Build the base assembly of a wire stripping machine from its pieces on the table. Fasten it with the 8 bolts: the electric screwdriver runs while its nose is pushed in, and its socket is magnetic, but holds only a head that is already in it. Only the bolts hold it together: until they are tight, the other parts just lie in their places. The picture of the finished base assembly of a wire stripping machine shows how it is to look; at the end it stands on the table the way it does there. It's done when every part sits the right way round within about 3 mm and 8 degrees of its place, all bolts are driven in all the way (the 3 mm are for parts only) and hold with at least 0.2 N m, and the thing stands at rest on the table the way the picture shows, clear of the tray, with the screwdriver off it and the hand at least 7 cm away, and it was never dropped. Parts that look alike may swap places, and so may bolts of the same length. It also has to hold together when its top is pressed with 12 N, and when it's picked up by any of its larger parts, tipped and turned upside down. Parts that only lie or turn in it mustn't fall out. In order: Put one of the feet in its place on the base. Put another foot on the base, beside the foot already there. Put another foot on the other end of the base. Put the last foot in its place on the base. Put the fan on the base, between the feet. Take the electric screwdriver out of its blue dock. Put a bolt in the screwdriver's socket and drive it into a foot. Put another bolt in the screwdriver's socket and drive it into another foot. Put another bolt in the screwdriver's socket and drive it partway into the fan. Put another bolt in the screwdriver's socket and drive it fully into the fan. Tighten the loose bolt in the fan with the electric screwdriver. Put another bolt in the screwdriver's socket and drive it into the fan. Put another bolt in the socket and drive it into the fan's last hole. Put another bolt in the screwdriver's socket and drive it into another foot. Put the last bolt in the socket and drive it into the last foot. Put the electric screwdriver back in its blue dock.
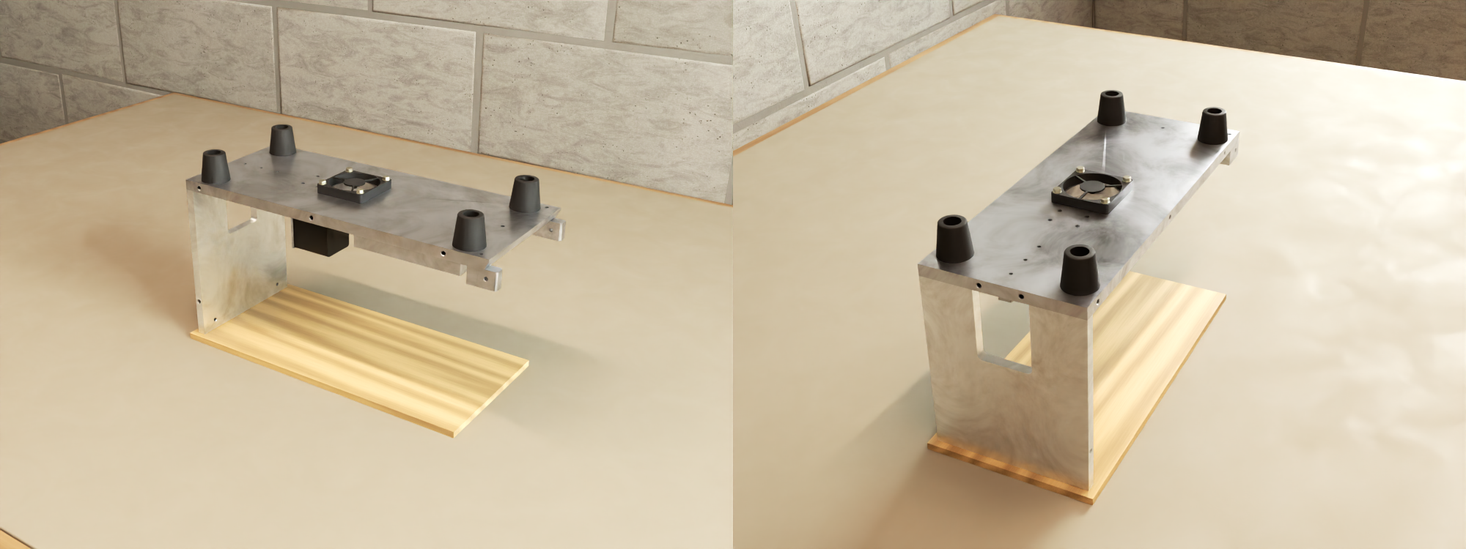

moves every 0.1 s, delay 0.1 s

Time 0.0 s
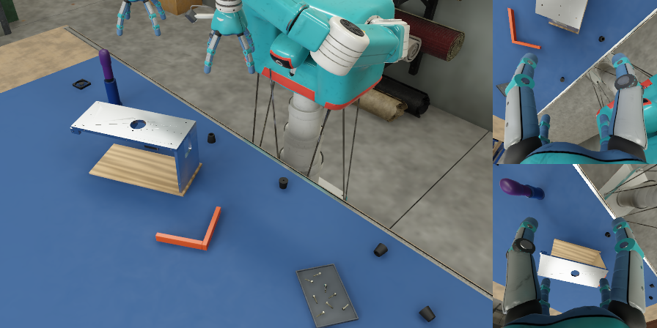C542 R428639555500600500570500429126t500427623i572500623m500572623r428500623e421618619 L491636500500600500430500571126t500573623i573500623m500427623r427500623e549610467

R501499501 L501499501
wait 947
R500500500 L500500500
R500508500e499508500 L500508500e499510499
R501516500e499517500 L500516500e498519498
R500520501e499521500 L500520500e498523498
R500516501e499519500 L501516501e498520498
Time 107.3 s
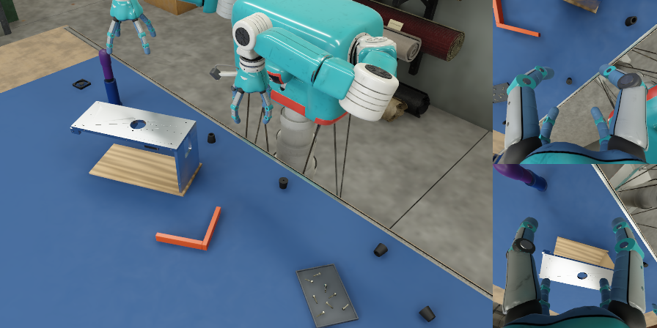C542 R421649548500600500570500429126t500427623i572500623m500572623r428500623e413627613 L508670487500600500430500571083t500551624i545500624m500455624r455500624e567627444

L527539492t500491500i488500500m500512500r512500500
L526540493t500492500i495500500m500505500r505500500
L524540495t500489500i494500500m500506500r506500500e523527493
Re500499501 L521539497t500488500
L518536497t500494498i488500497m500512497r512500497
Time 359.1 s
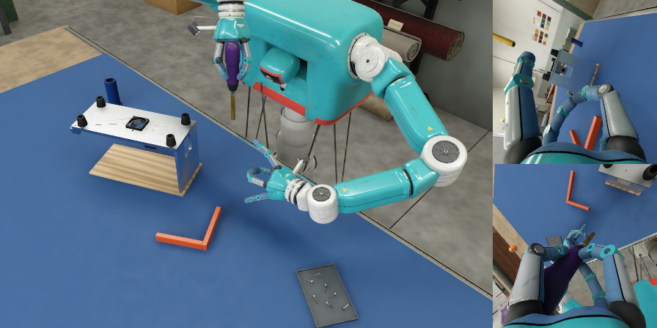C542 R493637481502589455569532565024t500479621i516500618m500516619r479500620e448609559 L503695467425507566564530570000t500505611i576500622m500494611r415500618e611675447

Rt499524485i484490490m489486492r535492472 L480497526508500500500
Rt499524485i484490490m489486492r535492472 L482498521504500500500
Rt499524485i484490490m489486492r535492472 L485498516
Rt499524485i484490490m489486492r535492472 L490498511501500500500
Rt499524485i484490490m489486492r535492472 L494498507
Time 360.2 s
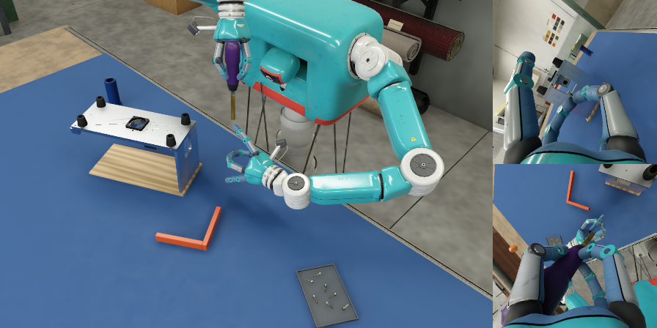C542 R493637481502589455569532565024t500479621i516500618m500516619r479500620e448609559 L492695480424500566564522574000t500505611i576500622m500494611r415500618e603681447

Rt499524485i484489490m489486492r535492472
Rt499524485i484489490m489486492r535492472
Rt499524485i484489490m489486492r535492472
Rt499524485i484489490m489486492r535492472
Rt499524485i484489490m489486492r535492472
Rt499524485i484489490m489486492r535492472
Rt499524485i484489490m489486492r535492472
Rt499524485i484489490m489486492r535492472
Rt499524485i484489490m489486492r535492472
Rt499524485i484489490m489486492r535492472
Rt499524485i484489490m489486492r535492472
Rt499524485i484489490m489486492r535492472
Rt499524485i484489490m489486492r535492472
Rt499524485i484489490m489486492r535492472
Rt499524485i484489490m489486492r535492472
Rt499524485i484489490m489486492r535492472
Rt499524485i484489490m489486492r535492472
Rt499524485i484489490m489486492r535492472
Rt499524485i484489490m489486492r535492472
Rt499524485i484489490m489486492r535492472
Rt499524485i484489490m489486492r535492472
Rt499524485i484489490m489486492r535492472
Rt499524485i484489490m489486492r535492472
Rt499524485i484489490m489486492r535492472
Rt499524485i484489490m489486492r535492472
Rt499524485i484489490m489486492r535492472
Rt499524485i484489490m489486492r535492472
Rt499524485i484489490m489486492r535492472
Rt499524485i484489490m489486492r535492472
Rt499524485i484489490m489486492r535492472
Rt499524485i484489490m489486492r535492472
Rt499524485i484489490m489486492r535492472
Rt499524485i484489490m489486492r535492472
Rt499524485i484489490m489486492r535492472
Rt499524485i484489490m489486492r535492472
Rt499524485i484489490m489486492r535492472
Rt499524485i484489490m489486492r535492472
Rt499524484i484489490m489486492r535492472
Rt499524484i484489490m489486492r535492472
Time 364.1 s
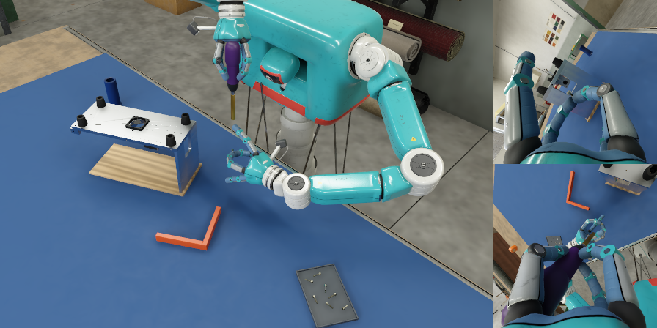C542 R493637481502589455569532565024t500479621i516500618m500516619r479500620e448609559 L492695480424500566564522574000t500505611i576500622m500494611r415500618e603680447

Rt499524485i484489490m489486492r535492472 Lm500508494
Rt499524485i484489490m489486492r535492472
Rt499524485i484489490m489486492r535492472
Rt499524485i484489490m489486492r535492472
Rt499524485i484489490m489486492r535492472
Rt499524485i484489490m489486492r535492472
Rt499524485i484489490m489486492r535492472
R500500501500501500500t499524485i484489490m489486492r535492472
R500504501500503500500t499524485i484489490m489486492r535492472
R500510501500507500500t499524485i484489490m489486492r535492472
R501516501500510500500t499524485i484489490m489486492r535492472
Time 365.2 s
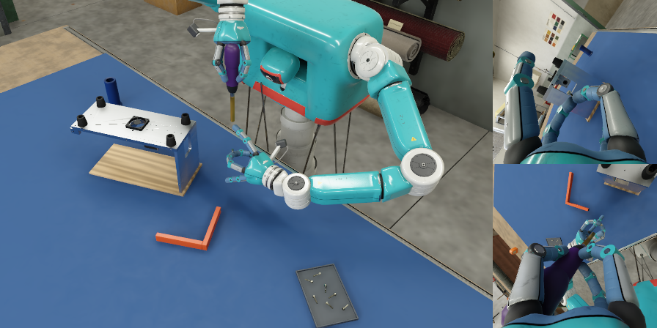C542 R493640481499589455572532561024t500479621i516500618m500516619r479500620e448610559 L492695480424500566564522574000t500505611i576500622m500494611r415500618e603680447

R502521501501512500500t499524485i484489490m489486492r535492472
R502524501501514499500t499524485i484489490m489486492r535492472
R502524501500513500500t499524485i484489490m489486492r535492472
R502520502499512500500t499524485i484489490m489486492r535492472
R502514501500509500500t499524485i484489490m489486492r535492472
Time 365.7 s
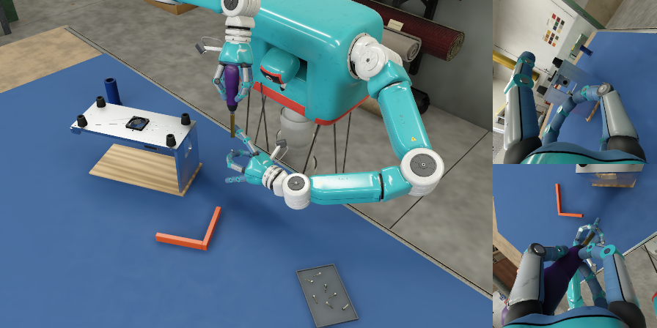C542 R493653482489589457585531542024t500479621i516500618m500516619r479500620e449613557 L492695480424500566564522574000t500505611i576500622m500494611r415500618e603680447

R501508501500506500500t499524485i484489490m489486492r535492472
R501502501t499524485i484489490m489486492r535492472
R501499501t499524485i484489490m489486492r535492472
Rt499524485i484489490m489486492r535492472
Rt499524485i484489490m489486492r535492472
Rt499524485i484489490m489486492r535492472
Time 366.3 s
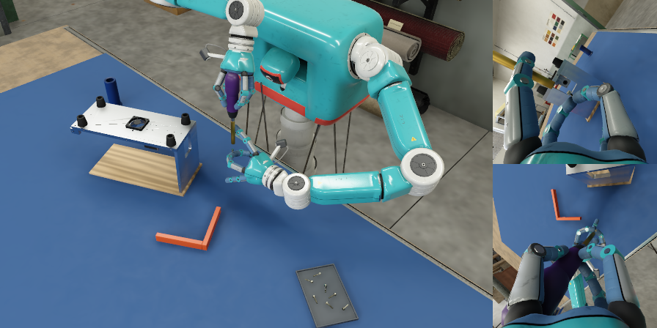C542 R493656481487590457587531538024t500479621i516500618m500516619r479500620e450614556 L492695480424500566564522574000t500505611i576500622m500494611r415500618e603680447

Rt499524485i484489490m489486492r535492472
Rt499524485i484489490m489486492r535492472
Rt499524485i484489490m489486492r535492472
Rt499524485i484489490m489486492r535492472
Rt499524485i484489490m489486492r535492472 Lt500494494
Rt499524485i484489490m489486492r535492472
Rt499524485i484489490m489486492r535492472
Rt499524485i484489490m489486492r535492472 Lt500494495
Rt499524485i484489490m489486492r535492472 Lt500496497m500509493
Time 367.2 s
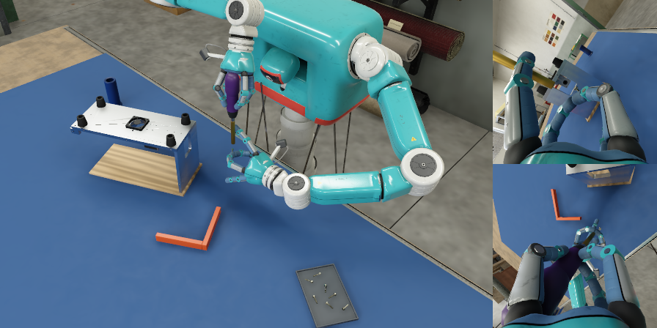C542 R493656482487590457587531538024t500479621i516500618m500516619r479500620e450614556 L492695480424500566564522574000t500504609i576500622m500496610r415500618e603680447

Rt499524485i484489490m489486492r535492472
Rt499524485i484489490m489486492r535492472
Rt499524485i484489490m489486492r535492472
Rt499524485i484489490m489486492r535492472
Rt499524485i484489490m489486492r535492472
Rt499524485i484489490m489486492r535492472
Rt499524485i484489490m489486492r535492472
Rt499524485i484489490m489486492r535492472
Rt499524485i484489490m489486492r535492472
Rt499524485i484489490m489486492r535492472
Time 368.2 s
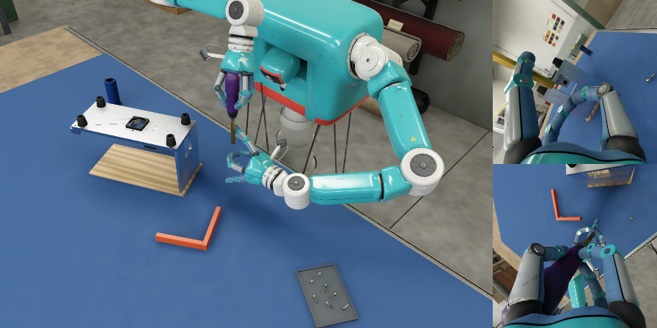C542 R493656482487590457587531538024t500479621i516500618m500516619r479500620e450614556 L492695480424500566564522574000t500504609i576500622m500496610r415500618e603680447

Rt499524485i484489490m489486492r535492472
Rt499524485i484489490m489486492r535492472
Rt499524485i484489490m489486492r535492472
Rt499524485i484489490m489486492r535492472
Rt499524485i484489490m489486492r535492472
Rt499524485i484489490m489486492r535492472
Rt499524485i484489490m489486492r535492472
Rt499524485i484489490m489486492r535492472
Rt499524485i484489490m489486492r535492472
Rt499524485i484489490m489486492r535492472
Rt499524485i484489490m489486492r535492472
Rt499524485i484489490m489486492r535492472
Rt499524485i484489490m489486492r535492472
Rt499524485i484489490m489486492r535492472
Rt499524485i484489490m489486492r535492472
Rt499524485i484489490m489486492r535492472
Rt499524485i484489490m489486492r535492472
Rt499524485i484489490m489486492r535492472
Rt499524485i484489490m489486492r535492472
Rt499524485i484489490m489486492r535492472
Rt499524485i484489490m489486492r535492472
Rt499524485i484489490m489486492r535492472
Rt499524485i484489490m489486492r535492472
Rt499524485i484489490m489486492r535492472
Rt499524485i484489490m489486492r535492472
Rt499524485i484489490m489486492r535492472
Rt499524485i484489490m489486492r535492472
Rt499524485i484489490m489486492r535492472
Rt499524485i484489490m489486492r535492472
Rt499524485i484489490m489486492r535492472
Rt499524485i484489490m489486492r535492472
Rt499524485i484489490m489486492r535492472
Rt499524485i484489490m489486492r535492472
Rt499524485i484489490m489486492r535492472
Rt499524485i484489490m489486492r535492472
Rt499524485i484489490m489486492r535492472
Rt499524485i484489490m489486492r535492472
Rt499524485i484489490m489486492r535492472
Rt499524485i484489490m489486492r535492472
Rt499524485i484489490m489486492r535492472
Rt499524485i484489490m489486492r535492472
Rt499524485i484489490m489486492r535492472
Rt499524485i484489490m489486492r535492472
Rt499524485i484489490m489486492r535492472
Rt499524485i484489490m489486492r535492472
Rt499524485i484489490m489486492r535492472
Rt499524485i484489490m489486492r535492472
Rt499524485i484489490m489486492r535492472
Rt499524485i484489491m489486492r535492472
Rt499524485i484489491m489486492r535492472
Rt499524485i484489490m489486492r535492472
Rt499524485i484489490m489486492r535492472
Rt499524485i484489491m489486492r535492472
Rt499524485i484489491m489486492r535492472
Rt499524485i484489491m489486492r535492472
Rt499524485i484489490m489486492r535492472
Rt499524485i484489490m489486492r535492472
Rt499524485i484489491m489486492r535492472
Rt499524485i484489491m489486492r535492472
Rt499524485i484489491m489486492r535492472
Rt499524485i484489491m489486492r535492472
Rt499524485i484489491m489486492r535492472
Rt499524485i484489491m489486492r535492472
Rt499524485i484489491m489486492r535492472
Rt499524485i484489491m489486492r535492472
Rt499524485i484489491m489486492r535492472
Rt499524485i484489491m489486492r535492472
Rt499524485i484489491m489486492r535492472
Rt499524485i484489491m489486492r535492472
Rt499524485i484489491m489486492r535492472
Rt499524485i484489491m489486492r535492472
Rt499524485i484489491m489486492r535492472
Rt499524485i484489491m489486492r535492472
Rt499524485i484489491m489486492r535492472
Rt499524485i484489491m489486492r535492472
Rt499524485i484489491m489486492r535492472
Rt499524485i484489491m489486492r535492472
Rt499524485i484489491m489486492r535492472
Rt499524485i484489491m489486492r535492472
Rt499524485i484489491m489486492r535492472
Rt499524485i484489491m489486492r535492472
Rt499524485i484489491m489486492r535492472
Rt499524485i484489491m489486492r535492472
Rt499524485i484489491m489486492r535492472
Rt499524485i484489491m489486492r535492472
Rt499524485i484489491m489486492r535492472
Rt499524485i484489491m489486492r535492472
Rt499524485i484489491m489486492r535492472
Rt499524485i484489491m489486492r535492472
Rt499524485i484489491m489486492r535492472
Rt499524485i484489491m489486492r535492472
Rt499524485i484489491m489486492r535492472
Rt499524485i484489491m489486492r535492472
Rt499524485i484489491m489486492r535492472
Rt499524485i484489491m489486492r535492472
Rt499524485i484489491m489486492r535492472
Rt499524485i484489491m489486492r535492472
Rt499524485i484489491m489486492r535492472
Rt499524485i484489491m489486492r535492472
Rt499524485i484489491m489486492r535492472
Rt499524485i484489491m489486492r535492472
Rt499524485i484489491m489486492r535492472
Rt499524485i484489491m489486492r535492472
Rt499524485i484489491m489486492r535492472
Rt499524485i484489491m489486492r535492472
Rt499524485i484489491m489486492r535492472
Rt499524485i484489491m489486492r535492472
Rt499524485i484489491m489486492r535492472
Rt499524485i484489491m489486492r535492472
Rt499524485i484489491m489486492r535492472
Rt499524485i484489491m489486492r535492472
Rt499524485i484489491m489486492r535492472
Rt499524485i484489491m489486492r535492472
Rt499524485i484489491m489486492r535492472
Rt499524485i484489491m489486492r535492472
Rt499524485i484489491m489486492r535492472
Rt499524485i484489491m489486492r535492472
Rt499524485i484489491m489486492r535492472
Rt499524485i484489491m489486492r535492472
Rt499524485i484489491m489486492r535492472
Rt499524485i484489491m489486492r535492472
Rt499524485i484489491m489486492r535492472
Rt499524485i484489491m489486492r535492472
Rt499524485i484489491m489486492r535492472
Rt499524485i484489491m489486492r535492472
Rt499524485i484489491m489486492r535492472
Rt499524485i484489491m489486492r535492472
Rt499524485i484489491m489486492r535492472
Rt499524485i484489491m489486492r535492472
Rt499524485i485489491m489486492r535492472
Rt499524485i485489491m489486492r535492472
Rt499524485i484489491m489486492r535492472
Rt499524485i484489491m489486492r535492472
Rt499524485i484489491m489486492r535492472
Rt499524485i485489491m489486492r535492472
Rt499524485i485489491m489486492r535492472
Rt499524485i484489491m489486492r535492472
Rt499524485i484489491m489486492r535492472
Rt499524485i485489491m489486492r535492472
Rt499524485i485489491m489486492r535492472
Rt499524485i485489491m489486492r535492472
Rt499524485i484489491m489486492r535492472
Rt499524485i484489491m489486492r535492472
Rt499524485i485489491m489486492r535492472
Rt499524485i485489491m489486492r535492472
Rt499524485i485489491m489486492r535492472
Rt499524485i485489491m489486492r535492472
Rt499524485i485489491m489486492r535492472
Rt499524485i485489491m489486492r535492472
Rt499524485i485489491m489486492r535492472
Rt499524485i485489491m489486492r535492472
Rt499524485i485489491m489486492r535492472
Rt499524485i485489491m489486492r535492472
Rt499524485i485489491m489486492r535492472
Rt499524485i485489491m489486492r535492472
R500496502t499524485i485489491m489486492r535492472
R498492504t499524485i485489491m489486492r535492472
R495487508500501500500t499524485i485489491m489486492r535492472
R490483513500502500500t499524485i485489491m489486492r535492472
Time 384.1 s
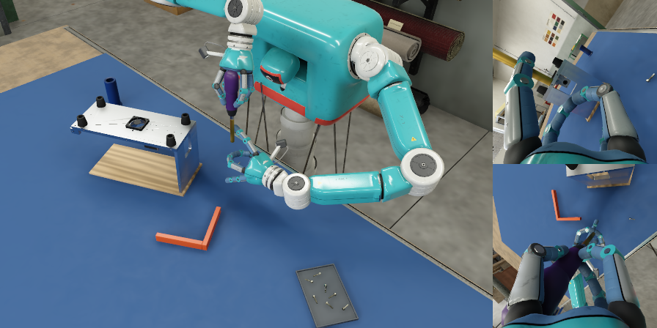C542 R492654483487590458588531537024t500479621i517500618m500516619r479500620e448612557 L492695480424500566564522574000t500504609i576500622m500496610r415500618e603680447

R485479517500502500500t499524485i485489491m489486492r535492472
R480476522500503500500t499524485i485489491m489486492r535492472
R476476526500504500500t499524485i485489491m489486492r535492472e482487526 Lt500496498i501500499m500507495r499500499
R474479529500504500500t499524485i484489491m489486492r535492472 Lt500501499i509500495m500501497r496500497
R471482531500504500500t499524485i484489491m489486492r535492472 Lt500507501i514500492m500494500r493500495
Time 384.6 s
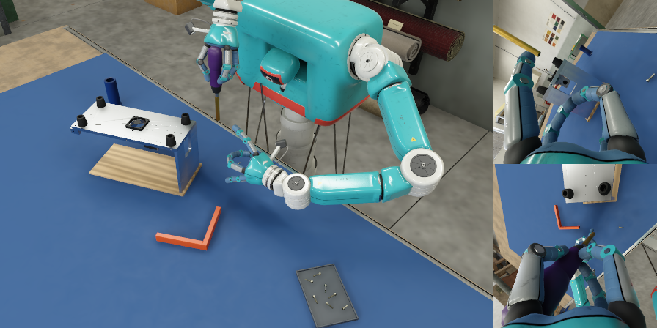C542 R480644495484590458590530532024t500479621i517500618m500516619r479500620e439607569 L492695480424500566564522574000t500504609i578500621m500496610r416500618e603681447

R470484532500504500500t499524485i484489491m489486492r535492472 Lt500509502i515500491m500491501r487500490
R470487533500504500500t499524485i484489491m489486492r535492472 Li512500491
R470489534500504501500t499524485i484489491m489486492r535492472 L501498500i508500493r494500494
R470491535501504501500t499524485i484489491m489486492r535492472 L504498498
R469493535501504500500t499524485i484489491m489486492r535492472 L508498495r498500498
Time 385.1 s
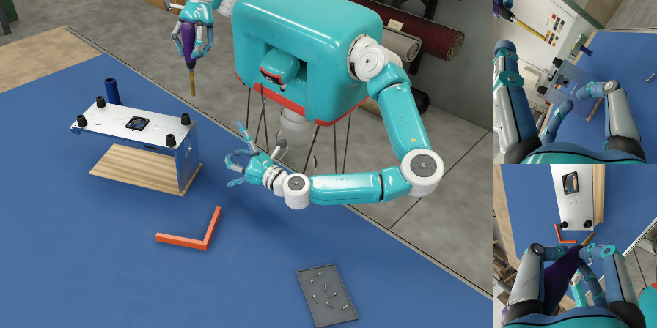C542 R463638514481589460592531525024t500479621i517500618m500516619r479500620e427606589 L492695480424500566564522574013t500513611i595500609m500487611r406500611e604681447

R468495535500504500500t499524485i484489491m489486492r534492472 L511499493497500501500r498500498
R468497535500505500500t499524485i484489491m489486492r534492472 L514499492493500503500r498500498
R470500534500505500500t499524485i484489491m489486492r534492472 L515499494487501505500t500499499m500501499r497500498
R473504531500504500500t499524485i484489491m489486492r534492473e491507540 L515500496481502507500t500497498i500500501m500504498r498500498
R476506527500503500500t499524485i484489491m489486492r534492473 L512501500474503509500t500494496i498500502m500508495r501500500
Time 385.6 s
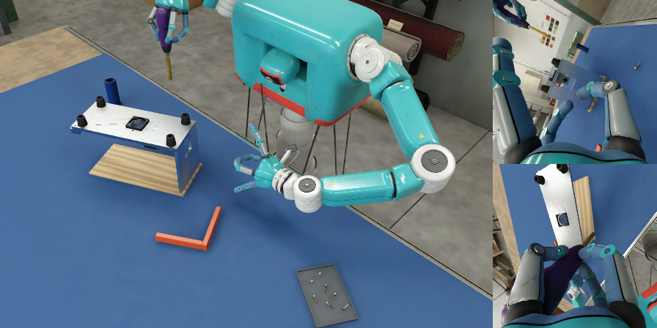C542 R446639532478589461594530517024t500479621i517500618m500516619r479500620e420610612 L499696476425507566563540567011t500512610i596500608m500488610r406500610e610676447

R481507522501502500500t499524485i484489491m489486492r534492473 L508501505467505512500t500494496i495500504m500509494r505500504
R486506516500502500500t499524485i484489491m489486492r534492473 L504501509463507514500i495500504m500507496r505500504
R491504510t499524485i484489491m489486492r534492473 L502502511461509514500t500497499i495500504r505500504
R496502506t499524485i484489491m489486492r534492473 L500501512460512514500t500503504i504500497m500495505r495500495
R499500503t499524485i484489491m489486492r534492473 L499501512461514514500m500494505
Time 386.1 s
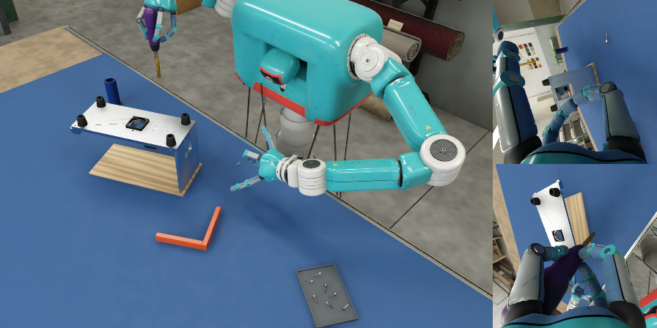C542 R439643540477590462594530514024t500479621i517500618m500516619r479500620e418614622 L501698480430533563551585512000t500507608i592500612m500495607r410500614e610668445

Rt499524485i484489491m489486492r534492473 L499501512462516513500
Rt499524485i484489491m489486492r534492473 L499502513462518512500r498500498
Rt499524485i484489491m489486492r534492473 L499502513463520512500m500499501r500500501
Rt499524485i484489491m489486492r534492473 L498501512464523511500
Rt499524485i484489491m489486492r534492473 L497501512465525509500r499500500
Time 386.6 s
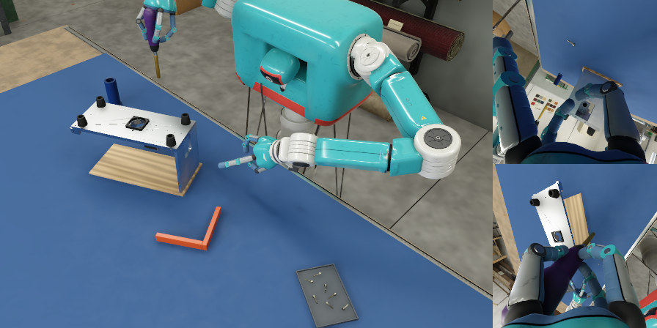C542 R439643540477590462594530514024t500479621i517500618m500516619r479500620e418614623 L501701487440559554518576437007t500510611i596500609m500490611r404500609e602659441

Rt499524485i484489491m489486492r534492473 L497502513467526509500
Rt499524485i484489491m489486492r534492473 L497503513468528508500
Rt499524485i484489491m489486492r534492473 L497503513469530507500
Rt499524485i484489491m489486492r534492473 L496503513470532506500
Rt499524485i484489491m489486492r534492473 L496503512472533504500
